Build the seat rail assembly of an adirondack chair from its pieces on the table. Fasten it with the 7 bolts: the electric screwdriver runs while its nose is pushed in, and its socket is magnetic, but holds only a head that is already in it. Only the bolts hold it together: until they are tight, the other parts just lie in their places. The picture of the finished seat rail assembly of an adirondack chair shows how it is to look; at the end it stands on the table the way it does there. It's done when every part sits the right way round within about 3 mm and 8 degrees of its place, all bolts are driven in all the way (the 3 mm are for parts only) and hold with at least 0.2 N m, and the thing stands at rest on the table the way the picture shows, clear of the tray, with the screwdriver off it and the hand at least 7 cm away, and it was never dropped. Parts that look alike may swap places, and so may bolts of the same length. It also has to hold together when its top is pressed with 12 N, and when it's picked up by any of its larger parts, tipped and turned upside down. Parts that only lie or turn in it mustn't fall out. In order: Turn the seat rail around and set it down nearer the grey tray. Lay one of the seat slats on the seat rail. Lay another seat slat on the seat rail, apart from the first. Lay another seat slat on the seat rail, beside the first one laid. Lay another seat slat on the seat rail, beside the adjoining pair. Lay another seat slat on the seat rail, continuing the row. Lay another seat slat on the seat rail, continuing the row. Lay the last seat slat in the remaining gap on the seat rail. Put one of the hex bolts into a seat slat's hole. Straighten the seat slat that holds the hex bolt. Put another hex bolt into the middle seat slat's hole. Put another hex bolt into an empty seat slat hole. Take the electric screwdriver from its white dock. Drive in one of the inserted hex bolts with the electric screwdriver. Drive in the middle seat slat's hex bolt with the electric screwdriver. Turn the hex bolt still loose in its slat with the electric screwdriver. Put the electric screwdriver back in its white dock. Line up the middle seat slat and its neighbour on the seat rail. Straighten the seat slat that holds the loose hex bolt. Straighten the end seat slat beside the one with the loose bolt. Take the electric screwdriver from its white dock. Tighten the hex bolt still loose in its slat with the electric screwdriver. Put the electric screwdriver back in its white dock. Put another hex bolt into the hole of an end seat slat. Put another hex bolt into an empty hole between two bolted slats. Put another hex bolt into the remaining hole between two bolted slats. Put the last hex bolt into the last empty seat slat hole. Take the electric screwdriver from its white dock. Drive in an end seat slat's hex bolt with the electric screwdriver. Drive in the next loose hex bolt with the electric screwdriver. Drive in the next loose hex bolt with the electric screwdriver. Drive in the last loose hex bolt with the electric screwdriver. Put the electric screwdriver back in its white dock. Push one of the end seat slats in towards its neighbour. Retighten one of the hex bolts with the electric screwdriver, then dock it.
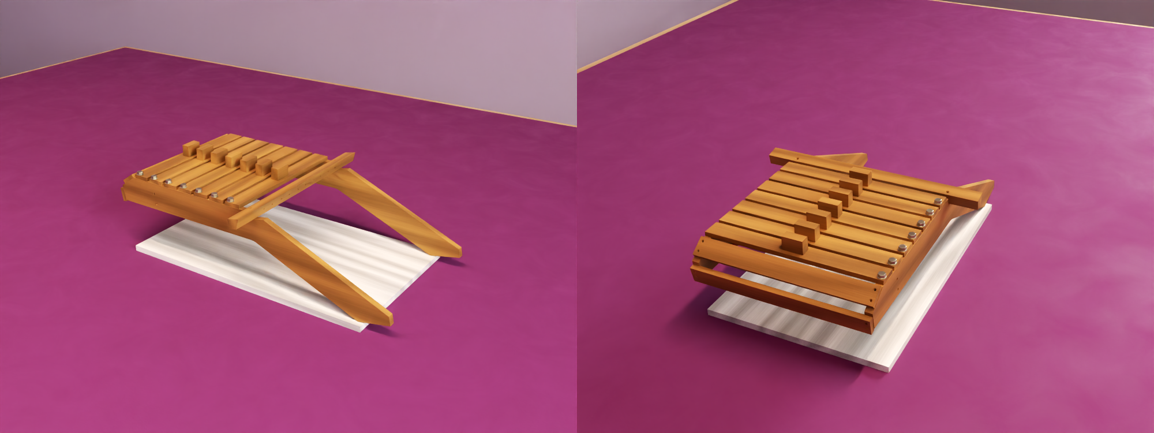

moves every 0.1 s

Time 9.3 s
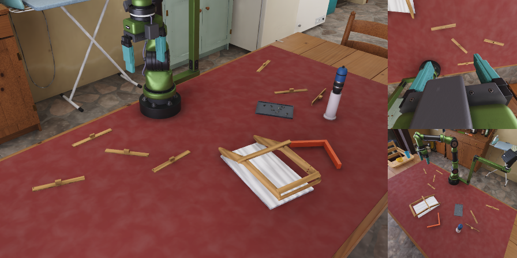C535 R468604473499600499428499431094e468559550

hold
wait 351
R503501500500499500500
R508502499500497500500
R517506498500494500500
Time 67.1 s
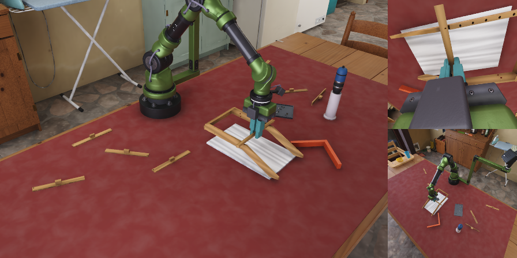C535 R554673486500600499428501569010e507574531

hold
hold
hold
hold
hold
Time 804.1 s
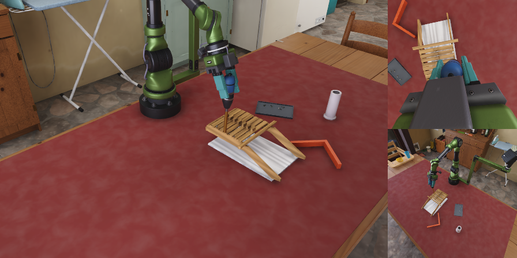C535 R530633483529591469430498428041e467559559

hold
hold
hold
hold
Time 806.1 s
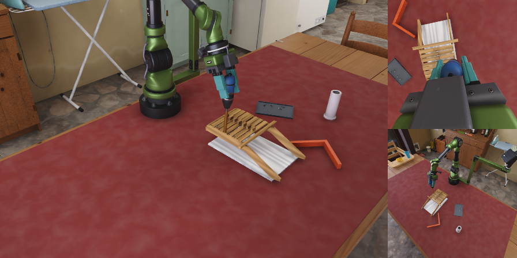C535 R530633483529591469430498428041e467559559

hold
hold
hold
hold
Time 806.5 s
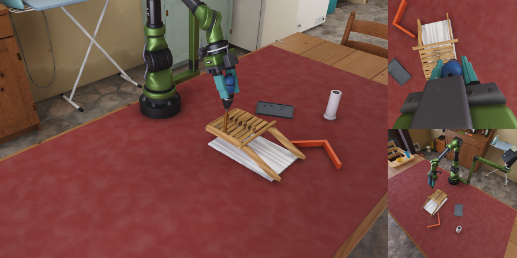C535 R530633483529591469430498428041e467559559

hold
hold
hold
hold
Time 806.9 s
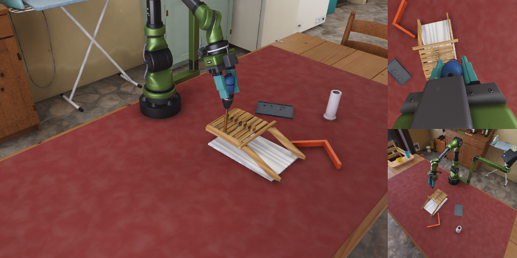C535 R530633483529591469430498428041e467559559

hold
hold
hold
hold
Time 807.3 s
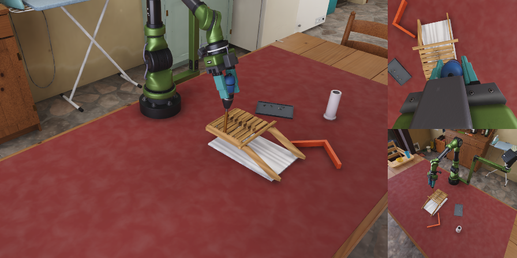C535 R530633483529591469430498428041e467559559

hold
hold
hold
hold
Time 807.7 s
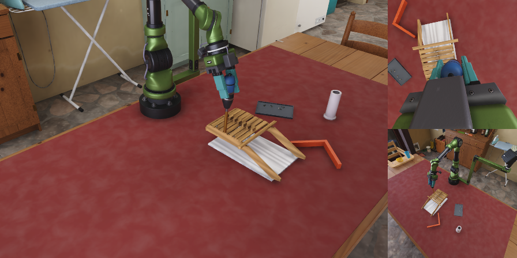C535 R530633483529591469430498428041e467559559

hold
hold
hold
hold
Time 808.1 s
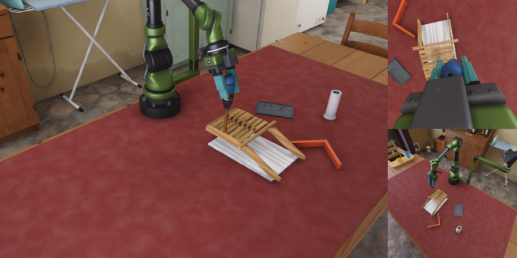C535 R530633483529591469430498428041e467559559

hold
hold
hold
hold
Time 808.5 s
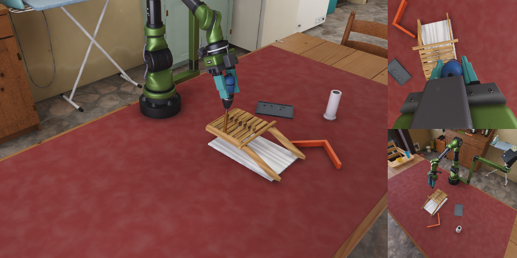C535 R530633483529591469430498428041e467559559

hold
hold
hold
hold
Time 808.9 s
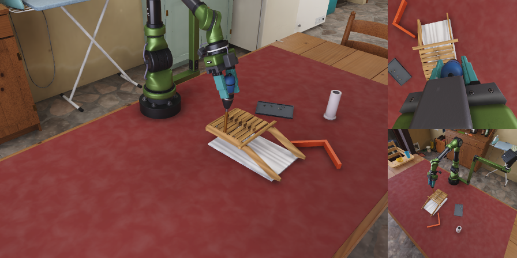C535 R530633483529591469430498428041e467559559

hold
hold
hold
hold
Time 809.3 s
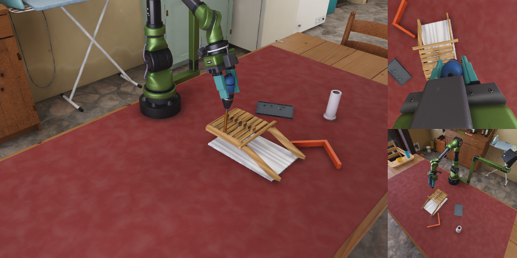C535 R530633483529591469430498428041e467559559

hold
hold
hold
hold
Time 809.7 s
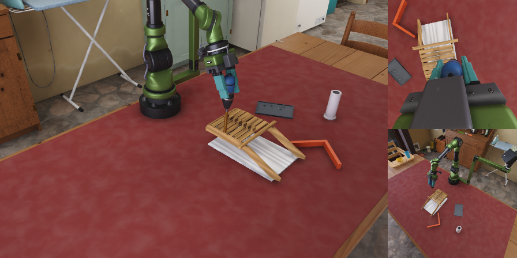C535 R530633483529591469430498428041e467559559

hold
hold
hold
hold
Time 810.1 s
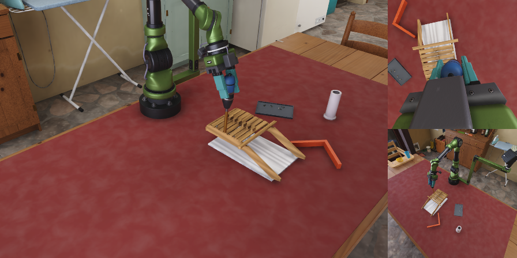C535 R530633483529591469430498428041e467559559

hold
hold
hold
hold
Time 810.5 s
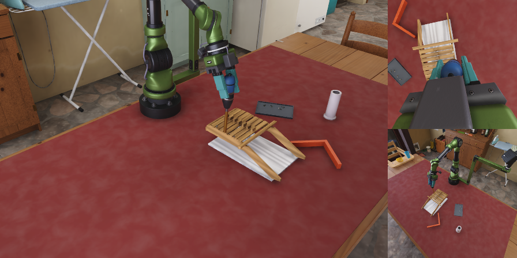C535 R530633483529591469430498428041e467559559

hold
hold
hold
hold
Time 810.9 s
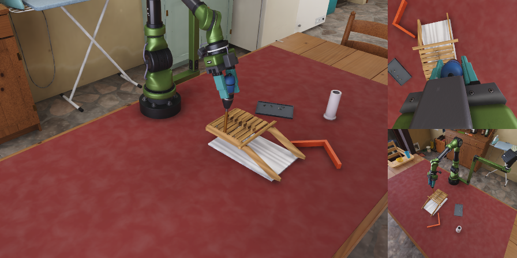C535 R530633483529591469430498428041e467559559

hold
hold
hold
hold
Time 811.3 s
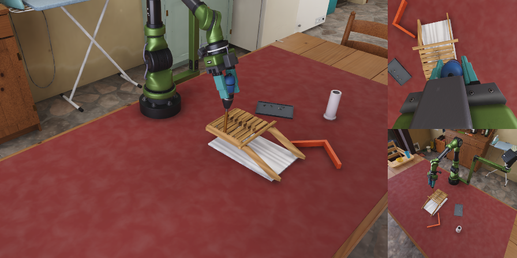C535 R530633483529591469430498428041e467559559

hold
hold
hold
hold
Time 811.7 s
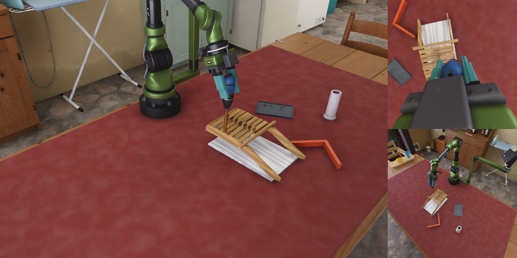C535 R530633483529591469430498428041e467559559

hold
hold
hold
hold
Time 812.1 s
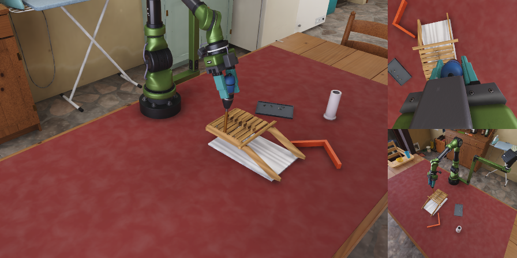C535 R530633483529591469430498428041e467559559

hold
hold
hold
hold
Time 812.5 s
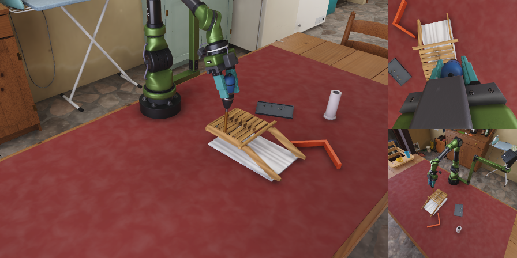C535 R530633483529591469430498428041e467559559

hold
hold
hold
hold
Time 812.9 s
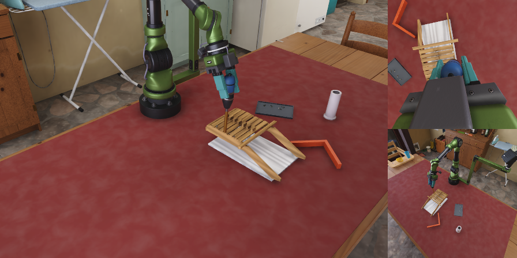C535 R530633483529591469430498428041e467559559

hold
hold
hold
hold
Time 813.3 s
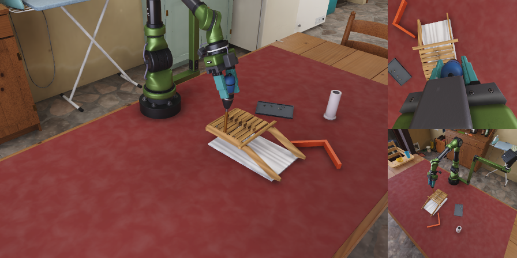C535 R530633483529591469430498428041e467559559

hold
hold
hold
hold
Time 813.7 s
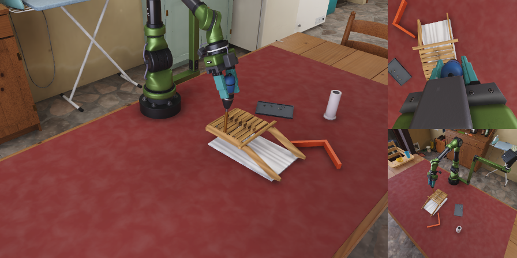C535 R530633483529591469430498428041e467559559

hold
hold
hold
hold
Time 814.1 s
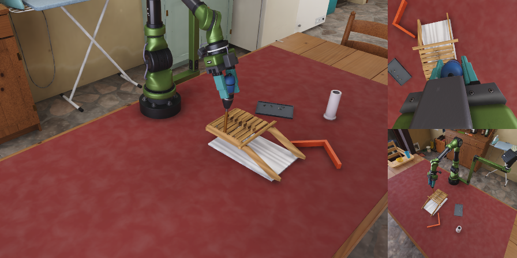C535 R530633483529591469430498428041e467559559

hold
hold
hold
hold
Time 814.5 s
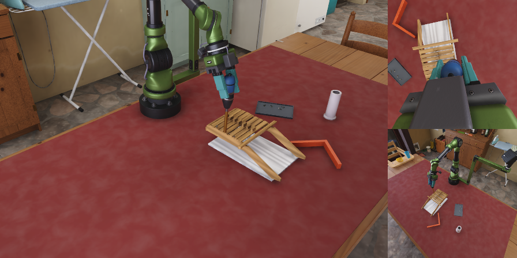C535 R530633483529591469430498428041e467559559

hold
hold
hold
hold
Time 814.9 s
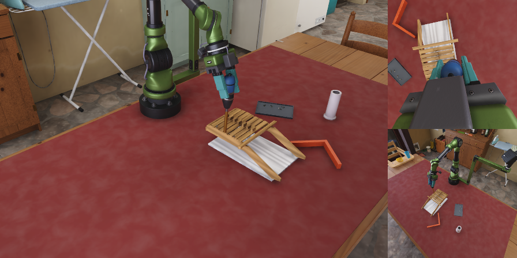C535 R530633483529591469430498428041e467559559

hold
hold
hold
hold
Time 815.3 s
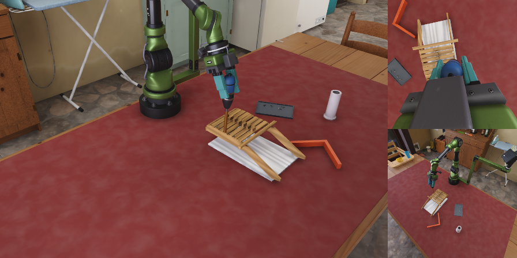C535 R530633483529591469430498428041e467559559

hold
hold
hold
hold
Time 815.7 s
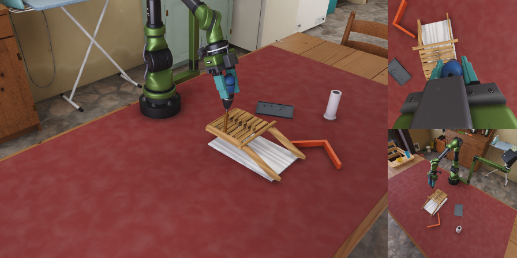C535 R530633483529591469430498428041e467559559

hold
hold
hold
hold
